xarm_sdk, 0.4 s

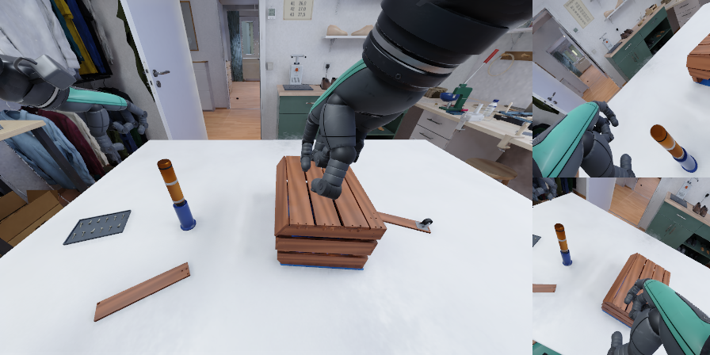R 373 -54 1083, -21 22 -95, 98 0 -21, 30, tips 16 16 107, 16 78 108, 6 44 74, -10 40 66, -21 39 59. L 570 304 1046, 17 -5 -98, -95 26 -18, 30, tips 16 -15 107, 16 -78 108, 7 -43 74, -10 -40 66, -21 -39 60. Base. Head 0 23. Camera 195 0 1221, 81 0 -59, 0 -100 0
right.set_servo_cartesian([373.2, -54.2, 1082.8, -167.5, -12.2, 87.4])
right.set_gripper_position(268)
right.move_thumb(15.5, 15.6, 107.0)
right.move_index(15.8, 78.2, 107.7)
right.move_middle(6.1, 43.5, 73.8)
right.move_ring(-9.7, 40.4, 65.9)
right.move_little(-21.2, 39.1, 59.4)
left.set_servo_cartesian([570.1, 304.1, 1046.4, -169.8, 0.1, -105.1])
left.set_gripper_position(268)
left.move_thumb(15.8, -15.4, 107.1)
left.move_index(16.3, -78.0, 107.5)
left.move_middle(6.6, -43.2, 74.1)
left.move_ring(-9.8, -40.4, 65.8)
left.move_little(-21.4, -38.9, 59.6)
base.move(0.0, 0.0, 0.0)
head.move(0.0, 22.9)

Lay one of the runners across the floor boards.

right.set_servo_cartesian([369.7, 13.3, 1037.9, -170.2, -7.0, 81.9])
right.set_gripper_position(247)
right.move_thumb(15.5, 17.8, 107.0)
right.move_index(15.9, 76.1, 107.7)
right.move_middle(6.1, 43.5, 73.3)
right.move_ring(-9.8, 40.5, 65.9)
right.move_little(-21.5, 39.0, 59.4)
left.set_servo_cartesian([570.5, 304.3, 1046.9, -169.7, 0.1, -105.1])
left.set_gripper_position(273)
left.move_thumb(16.2, -15.4, 107.0)
left.move_index(16.3, -78.1, 107.6)
left.move_middle(6.6, -43.2, 74.2)
left.move_ring(-9.8, -40.6, 65.1)
left.move_little(-21.3, -38.9, 59.7)
base.move(0.3, 0.0, 0.0)
